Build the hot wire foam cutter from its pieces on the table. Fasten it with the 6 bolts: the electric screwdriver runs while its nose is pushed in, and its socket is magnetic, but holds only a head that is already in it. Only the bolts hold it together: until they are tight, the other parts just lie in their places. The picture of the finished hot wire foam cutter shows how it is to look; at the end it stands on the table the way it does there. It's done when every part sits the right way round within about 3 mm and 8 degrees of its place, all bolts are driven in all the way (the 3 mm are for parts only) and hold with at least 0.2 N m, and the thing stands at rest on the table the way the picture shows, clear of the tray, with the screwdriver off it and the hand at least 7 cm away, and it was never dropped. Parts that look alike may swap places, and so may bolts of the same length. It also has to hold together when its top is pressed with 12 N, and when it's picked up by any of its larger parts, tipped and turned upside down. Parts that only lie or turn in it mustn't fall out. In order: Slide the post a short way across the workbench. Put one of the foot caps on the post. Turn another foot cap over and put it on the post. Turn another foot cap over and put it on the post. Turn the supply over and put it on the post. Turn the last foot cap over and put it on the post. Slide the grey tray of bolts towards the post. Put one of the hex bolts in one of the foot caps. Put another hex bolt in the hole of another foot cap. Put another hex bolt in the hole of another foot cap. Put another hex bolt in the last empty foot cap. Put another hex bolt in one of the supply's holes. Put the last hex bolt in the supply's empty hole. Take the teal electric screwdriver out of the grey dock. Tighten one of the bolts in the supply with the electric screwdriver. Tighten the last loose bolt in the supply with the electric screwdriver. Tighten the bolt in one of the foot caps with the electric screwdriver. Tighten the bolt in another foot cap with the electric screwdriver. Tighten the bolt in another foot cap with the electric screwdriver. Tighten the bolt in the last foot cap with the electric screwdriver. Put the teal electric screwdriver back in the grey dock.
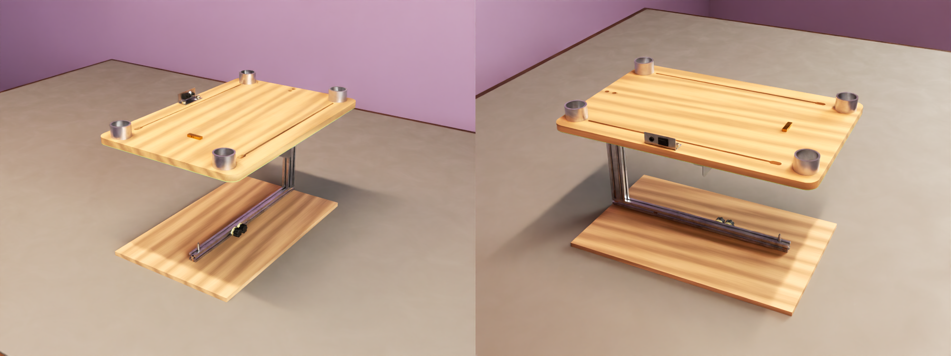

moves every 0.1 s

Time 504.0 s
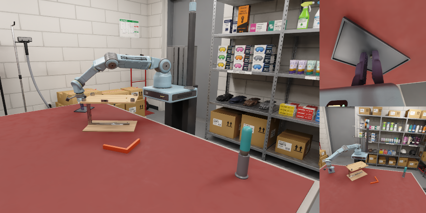C515 R349614645506600504441500580011e414519631

hold
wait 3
R500500500500500500497
hold
hold
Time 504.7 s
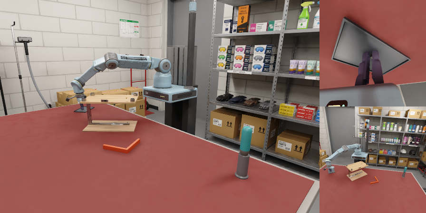C515 R349614645506600504440500580007e414519630

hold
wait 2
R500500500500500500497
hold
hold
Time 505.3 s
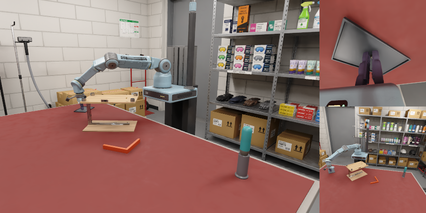C515 R349614645506600504440500580006e414519630

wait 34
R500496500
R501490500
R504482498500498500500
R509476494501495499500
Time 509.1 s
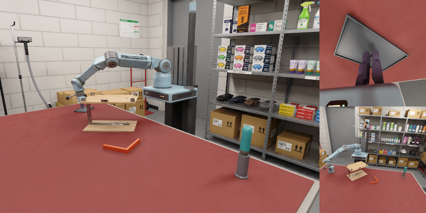C515 R349611645506600504440500580006e414515630

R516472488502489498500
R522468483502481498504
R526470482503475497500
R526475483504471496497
